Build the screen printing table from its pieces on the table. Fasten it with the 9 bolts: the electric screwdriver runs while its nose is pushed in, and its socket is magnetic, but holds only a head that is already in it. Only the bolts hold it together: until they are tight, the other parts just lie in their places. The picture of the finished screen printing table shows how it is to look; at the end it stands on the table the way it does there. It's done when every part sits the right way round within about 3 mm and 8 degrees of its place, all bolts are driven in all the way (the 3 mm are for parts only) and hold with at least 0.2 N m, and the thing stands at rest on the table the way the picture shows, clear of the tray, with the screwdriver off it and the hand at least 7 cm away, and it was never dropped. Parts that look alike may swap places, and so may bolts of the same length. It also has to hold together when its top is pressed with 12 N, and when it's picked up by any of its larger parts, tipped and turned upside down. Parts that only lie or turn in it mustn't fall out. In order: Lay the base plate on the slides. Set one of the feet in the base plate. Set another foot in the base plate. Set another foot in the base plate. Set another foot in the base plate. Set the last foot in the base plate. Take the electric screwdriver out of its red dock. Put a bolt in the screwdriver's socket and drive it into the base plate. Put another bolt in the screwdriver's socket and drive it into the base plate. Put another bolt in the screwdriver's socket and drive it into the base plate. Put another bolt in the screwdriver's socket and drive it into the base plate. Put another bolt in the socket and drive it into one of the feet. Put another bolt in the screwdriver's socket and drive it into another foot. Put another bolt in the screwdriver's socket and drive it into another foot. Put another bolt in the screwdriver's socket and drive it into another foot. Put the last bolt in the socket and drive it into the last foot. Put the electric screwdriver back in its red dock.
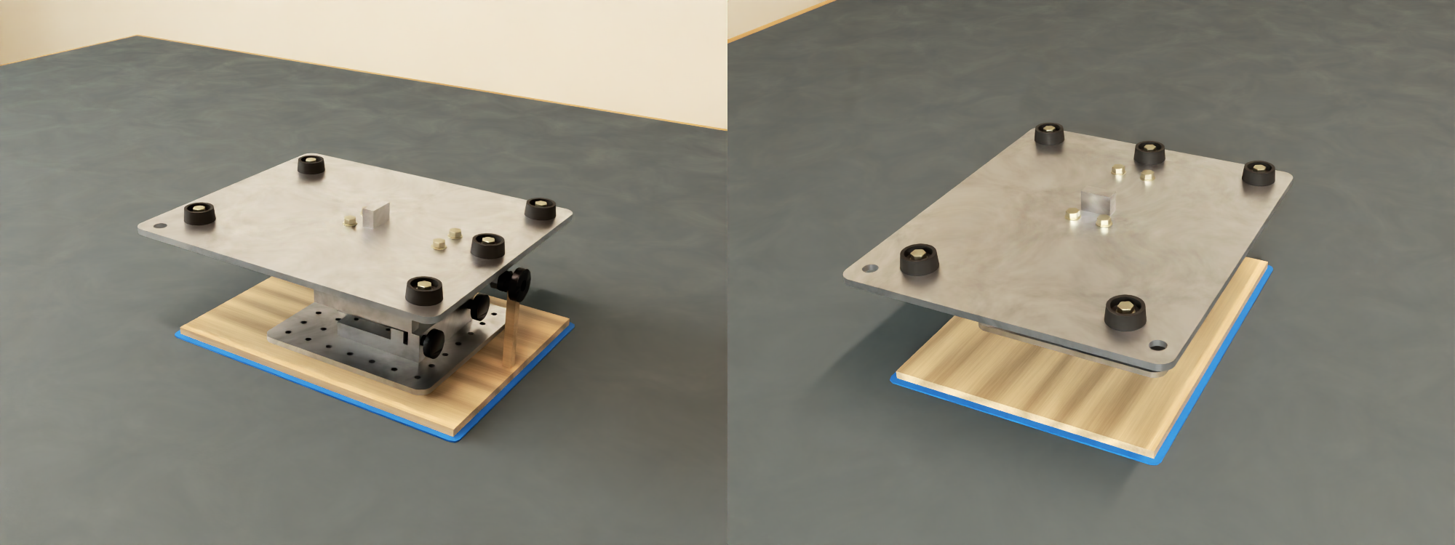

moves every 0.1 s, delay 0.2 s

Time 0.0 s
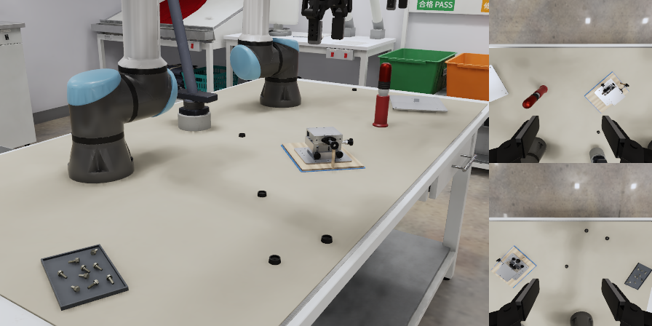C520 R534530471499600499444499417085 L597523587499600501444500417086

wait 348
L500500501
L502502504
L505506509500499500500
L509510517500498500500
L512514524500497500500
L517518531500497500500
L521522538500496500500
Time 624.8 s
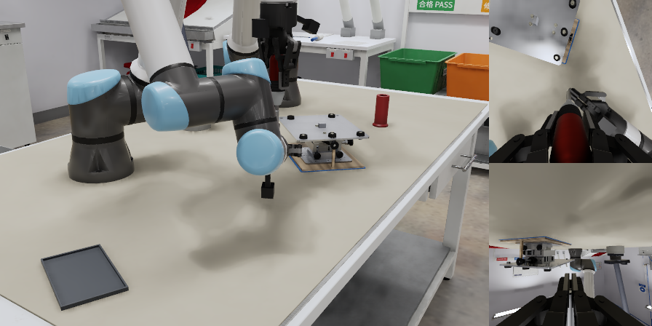C520 R516592513515528595401500516003 L517557515501600498547498412038

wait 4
L500500500500502500500
L500500500500506500500
L500500500500510500500
L500499500500513500500
L500500500500516500500
L500500500500518500500
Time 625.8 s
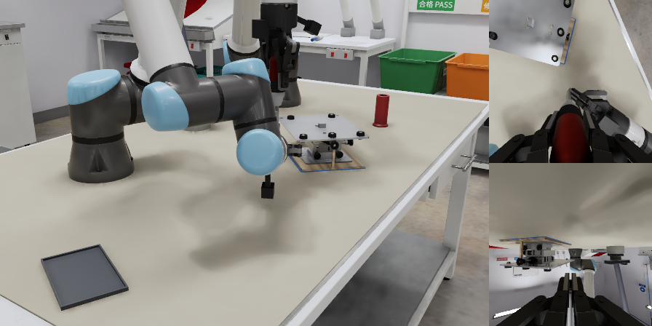C520 R516592513515528595401500516003 L517557515501600498537498407038

L500500500500520500500
L500500499500520499500
L500500499500520500500
L500500500500520500500
L500500500499520500500
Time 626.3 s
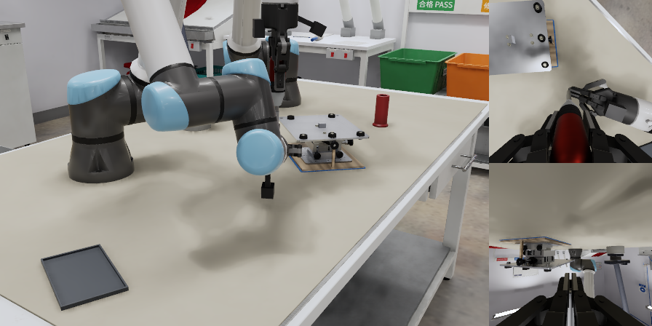C520 R516592513515529595401500516003 L517557515500600498502498400038

L499500500499520499500
L500500499500520500500
L500500499500520500500
L500500499500520500500
L499499500499520499500
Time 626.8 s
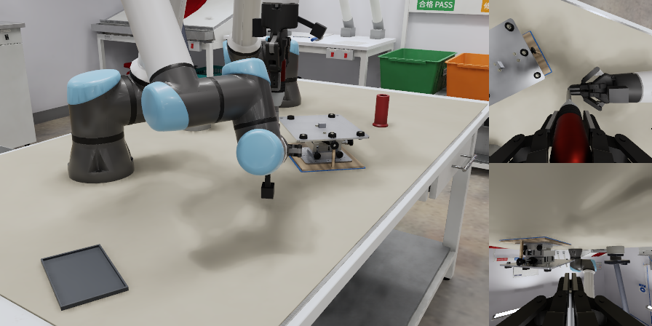C520 R516592513515529595401500516003 L517557515498600498465498406038

L500500500499520500500
L500499499499518500500
L500499499500516500500
L500499499500512500500
L500500500500508500500
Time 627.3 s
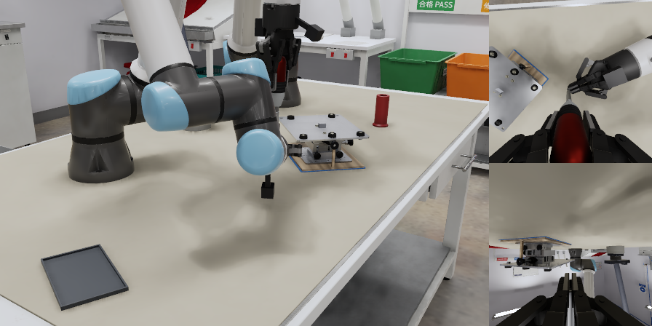C520 R516592513515528595401500516003 L517557515497600499434497425038

L500500500499505500500
L500500500
L500501500
hold
hold
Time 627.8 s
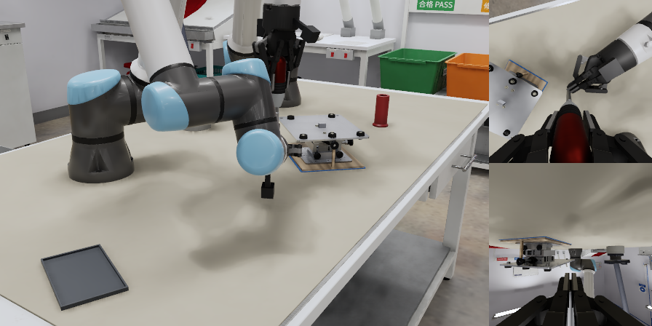C520 R516592513515529595401500516003 L517557515497600499426497433038

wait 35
R500500500500501500514
R500500500500501500508
hold
hold
R500499499 L500497500
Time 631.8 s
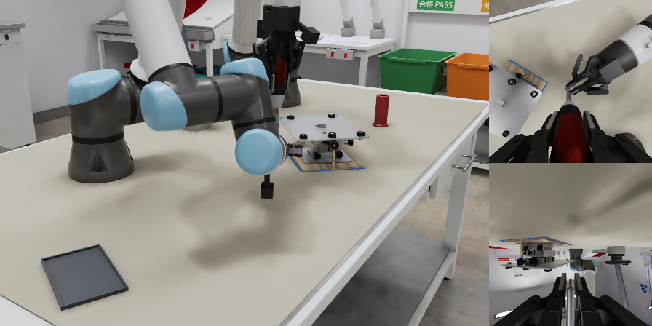C520 R516592513516529595401500516014 L517558515497600498426497433038

R499499497 L500496500
R498497494499500500500 L500493501
R496495492497500500500 L500489504
R494492492492500501500 L502486510
R491489495486500503500 L504486518
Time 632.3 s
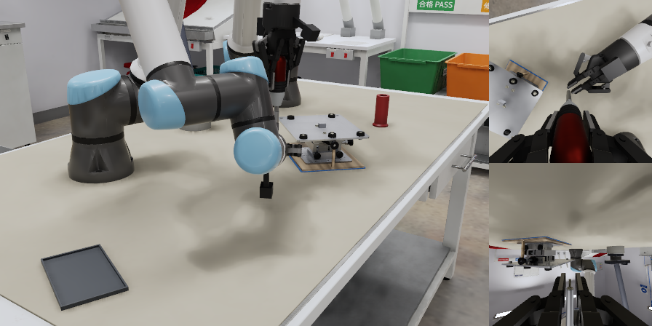C520 R515591511516531594401500516014 L517555516497600498426497433038

R488485498481499503500 L506488528
R485483502476499504500 L509491539
R483483505472500505500 L511495546
R482483507470500505500 L512498550501500500500
R482483507469500505500 L512499553
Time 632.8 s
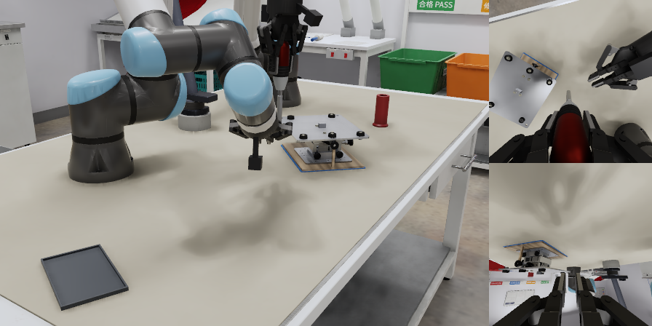C520 R508584510512563576401499516014 L521551533497600498426496433038

R483484507469500505500 L514500554
R483486507469500505500 L514501553
R482487507469500506500 L513502552
R483489506472500505500 L511503548
R486491504476499504500 L510503541
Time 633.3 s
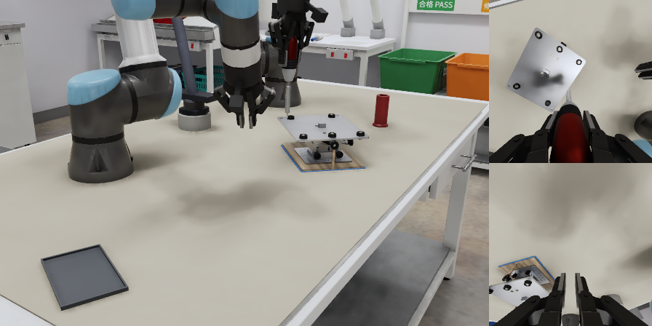C520 R499576513505595530401500517014 L528552561496600498426496433038

R489494503481499504500 L507502533
R492496503487500503500 L504501522
R495498502492500501500 L502501512
L501500505
hold
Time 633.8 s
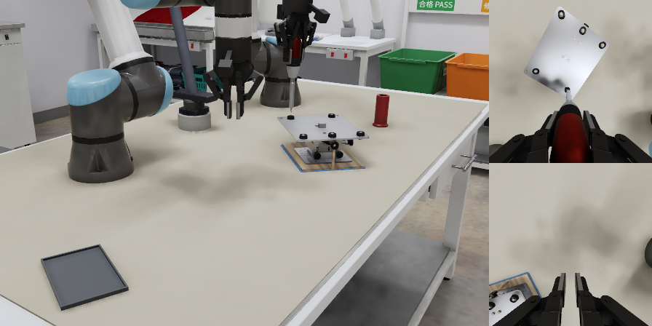C520 R493572515500600500401500517014 L531553577497600499426496433038

hold
hold
hold
hold
hold
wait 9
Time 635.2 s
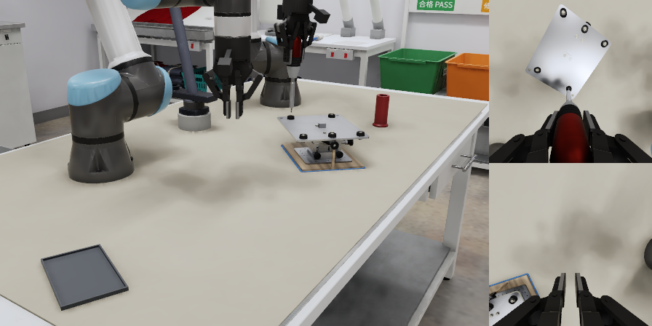C520 R493572515500600499401500517014 L531553577497600499426497433038

hold
hold
hold
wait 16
L500500499
L500502499
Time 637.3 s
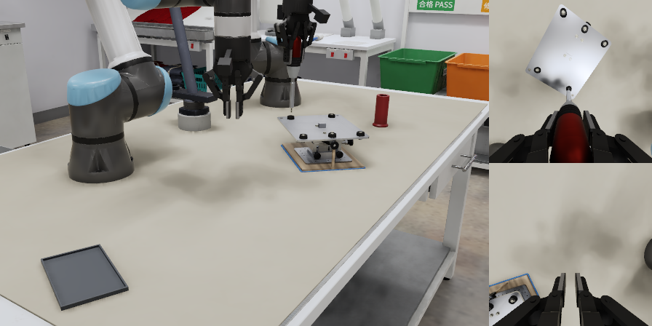C520 R493572515500600499401500517014 L531553577497600499426497433038

L500504499
L500504500
L500505500
L500505500
L500505500
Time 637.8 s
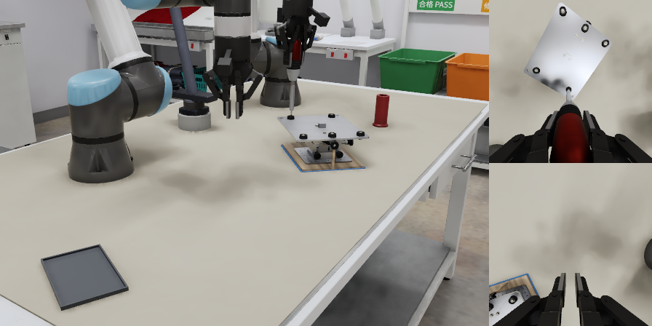C520 R493572515500600499401500517014 L531556577497600499426497433038

L500503500
L500502500
hold
hold
hold
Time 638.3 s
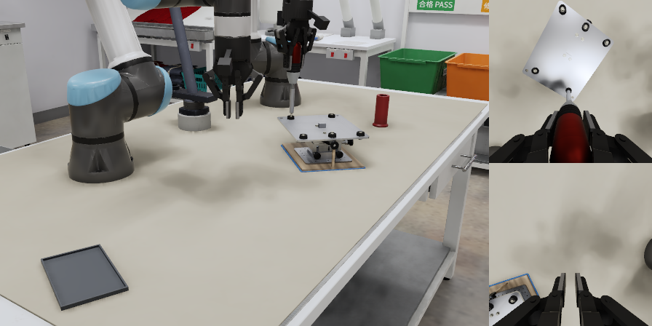C520 R493572515500600499401500517014 L531557577497600499426497433038

hold
hold
hold
hold
L500501500
L500500500
L500500500
L500499500
hold
L499499500
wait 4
L500500500
hold
L500500500
L501500500
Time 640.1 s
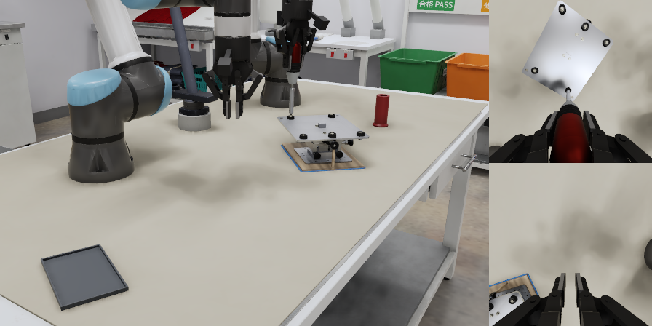C520 R493572515500600499401500517014 L531557577497600499426497433038

hold
hold
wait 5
L499500500
L499501499
L500501499
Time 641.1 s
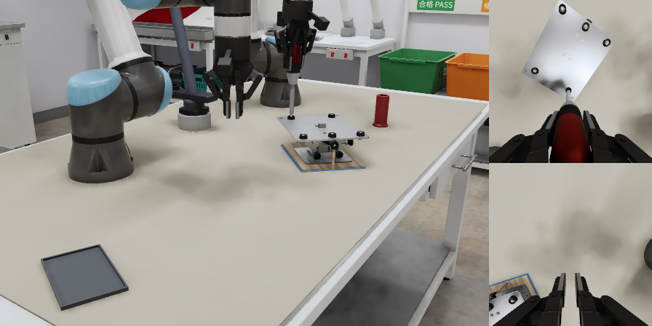C520 R493572515500600499401500517014 L531558577497600499426497433038

L500501500
L500501501
hold
L500500500
hold
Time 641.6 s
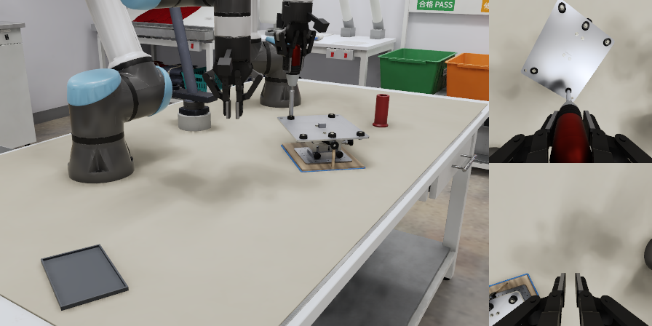C520 R493572515500600499401500517014 L531559577497600499426497433038

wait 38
L499499501
hold
hold
hold
hold
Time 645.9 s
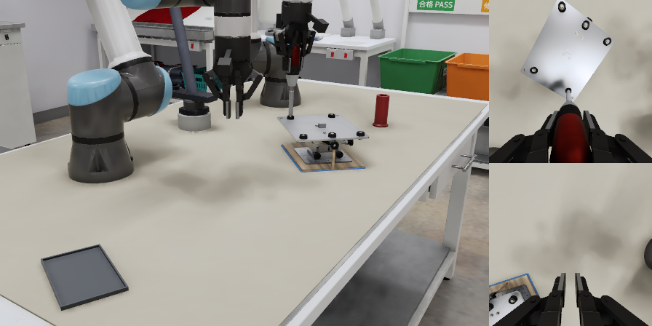C520 R493572515500600499401500517014 L531559577497600499426497433038

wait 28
L500500499
L500501499
L500502500
L500503500
L500504500
L500505500
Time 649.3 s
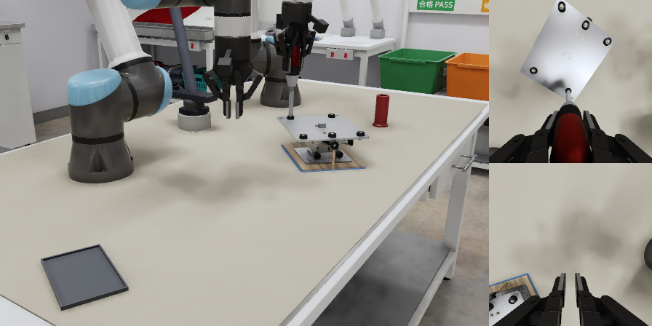C520 R493572515500600499401500517014 L531559577497600499426497433038

L500505500
L500505500
L500505500
hold
hold
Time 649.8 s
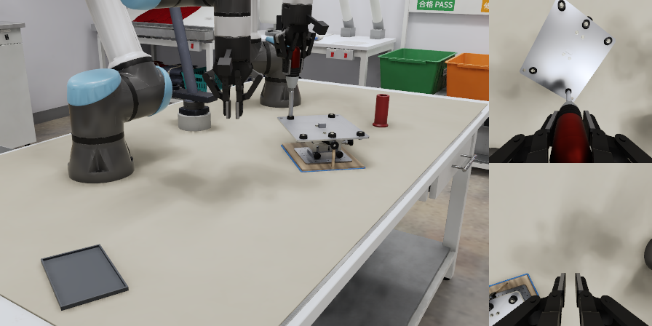C520 R493572515500600499401500517014 L531560577497600499426497433038

hold
hold
L500505500
hold
hold
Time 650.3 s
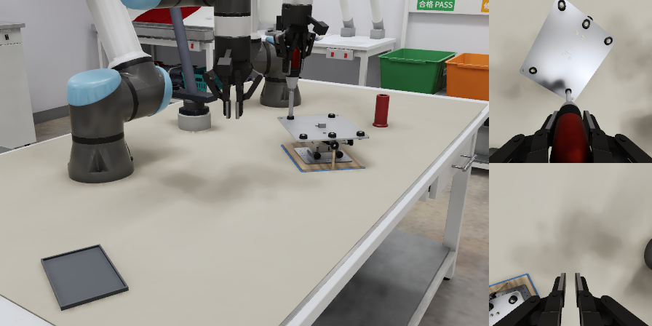C520 R493572515500600499401500517014 L531560577497600499426497433038

hold
hold
hold
hold
L500505500
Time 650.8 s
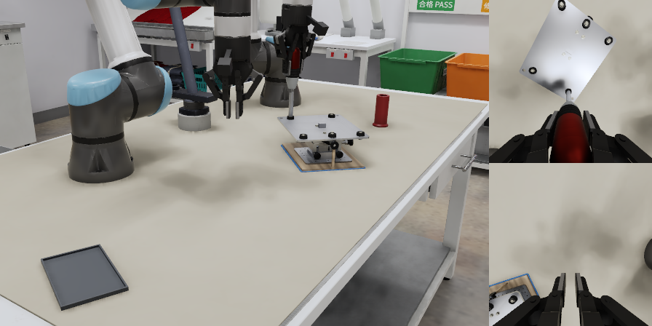C520 R493572515500600499401500517014 L531560577497600499426497433038

hold
hold
hold
hold
hold
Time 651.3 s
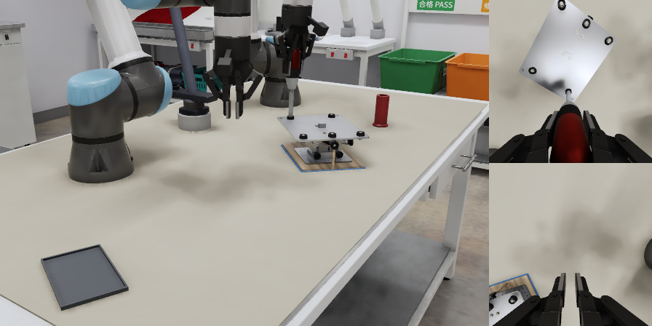C520 R493572515500600499401500517014 L531561577497600499426497433038

L500505500
hold
hold
hold
hold
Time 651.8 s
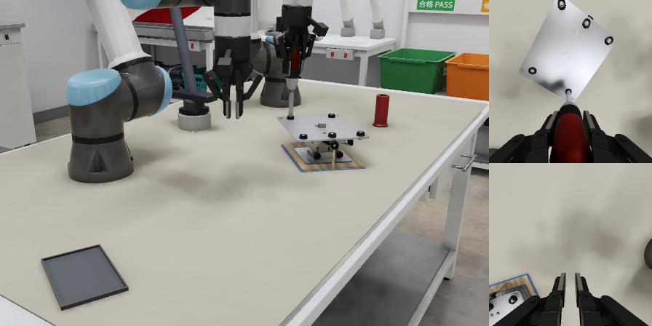C520 R493572515500600499401500517014 L531561577497600499426497433038

hold
hold
hold
L500504500
hold
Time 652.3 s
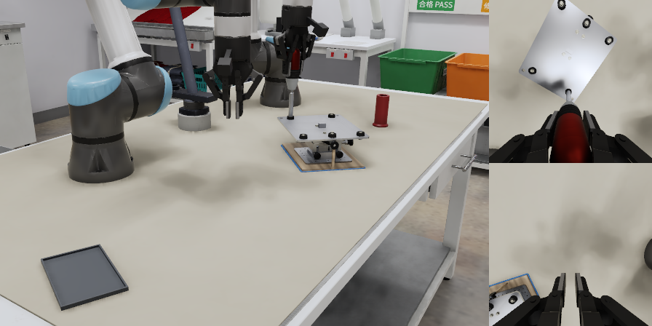C520 R493572515500600499401500517014 L531561577497600499426497433038

L500504501
hold
L500504500
hold
hold
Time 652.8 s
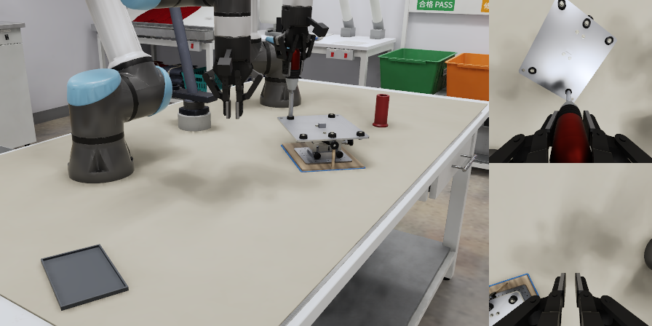C520 R493572515500600499401500517014 L531561577497600499426497433038

hold
hold
hold
hold
hold
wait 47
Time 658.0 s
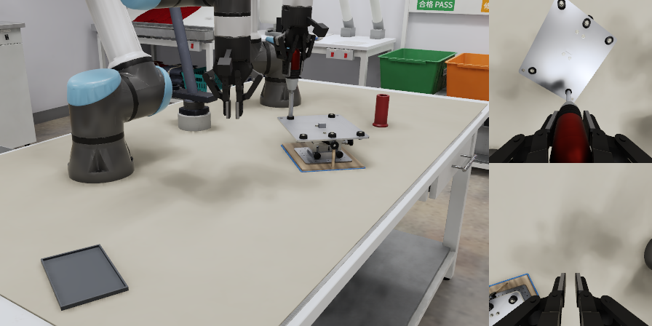C520 R493572515500600499401500517014 L531561577497600499426497433038

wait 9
L500501500
L500498501
L500493501
L501488501
L505481503
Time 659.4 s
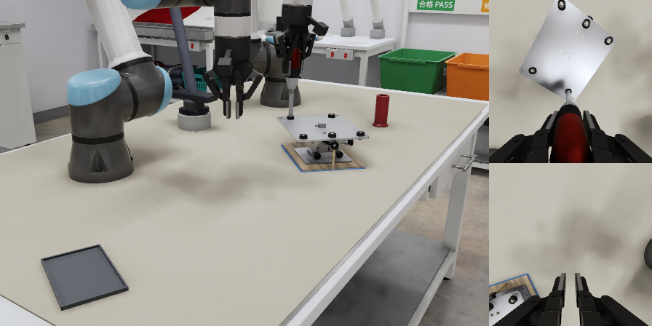C520 R493572515500600499401500517014 L531560577497600499426497433038

L511479506
L519483512
L526487519
L534490524
L540492527
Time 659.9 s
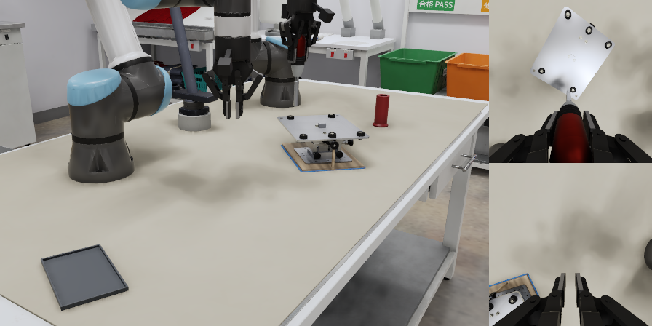C520 R493572515500600499401500517014 L537552581496600498426496433038

L543495528
L544497529
L544498530
L544498531
L544498531
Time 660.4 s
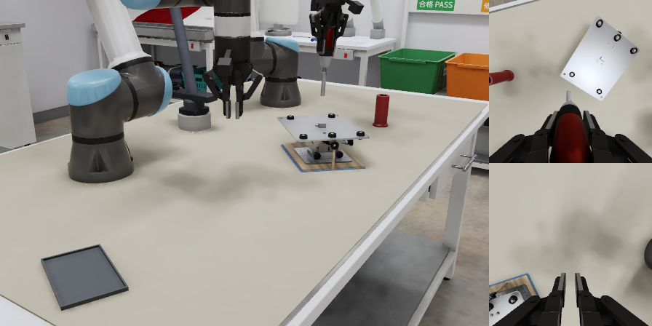C520 R493572515500600500401500517014 L559549596496600498426495433038

L544498531
L544499530
L545500530
L546501531
L544502531
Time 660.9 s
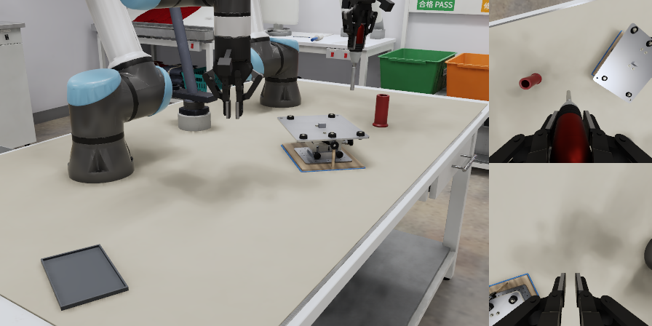C520 R493572515500600499401500517014 L582548612496600498426495433038

L538504527
L532508522
L523514516
L515520510
L508526504
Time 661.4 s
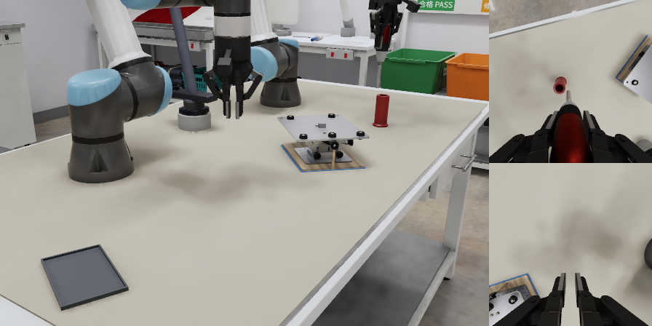C520 R493572515500600499401500517014 L603551626495600498426495433038

L503531501
L501532500
L501531499
L500527500
L499522500
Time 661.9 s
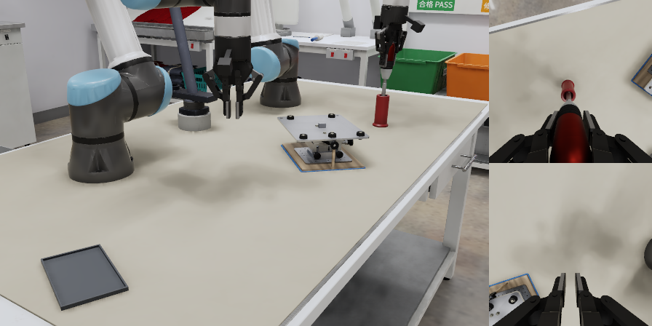C520 R493572515500600499401500517014 L606567628495600498426496433038

L500515500
L500510500
L500505500
L500503501
hold
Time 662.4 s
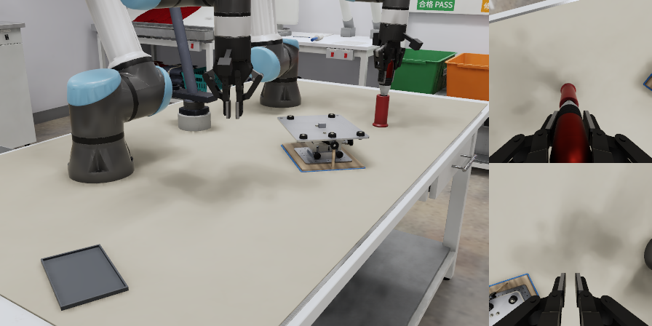C520 R493572515500600499401500517014 L606577628496600498426496433038

L500500500
hold
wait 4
L500500500
L500501500
L500502500
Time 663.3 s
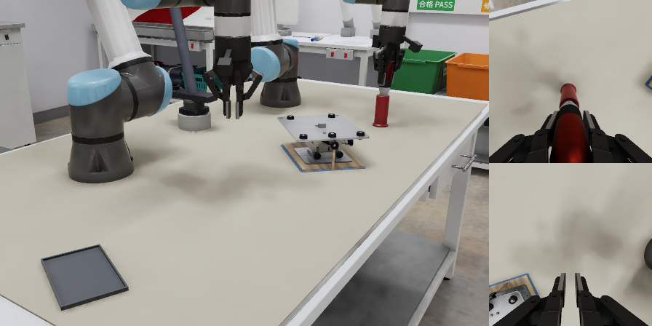C520 R493572515500600499401500517014 L606577628496600498426496433038

L500502500
hold
L500502500500500499523
hold
hold
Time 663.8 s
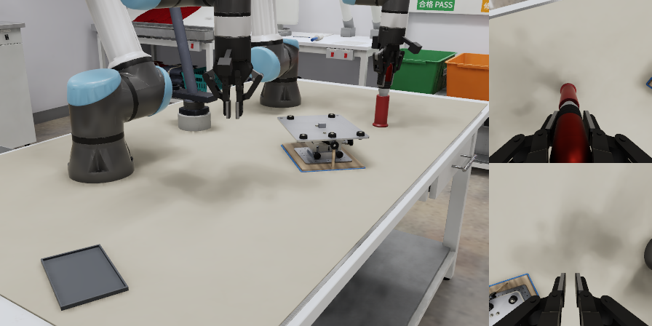C520 R493572515500600499401500517014 L606578628496600498426496433047

hold
hold
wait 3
L500498500
L500494500
L500487500
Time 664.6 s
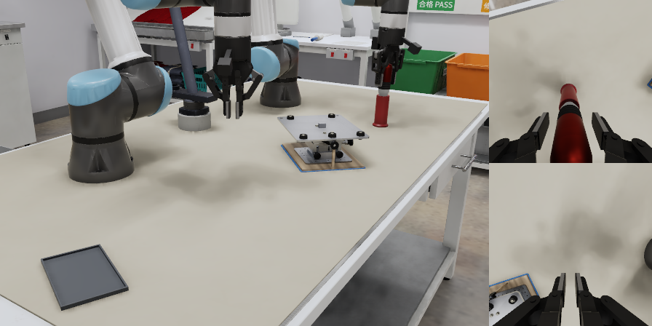C520 R493572515500600499401500517014 L606578628496600498426496433062

L500479500
L500471500
L500462501
L500460501
L501463501
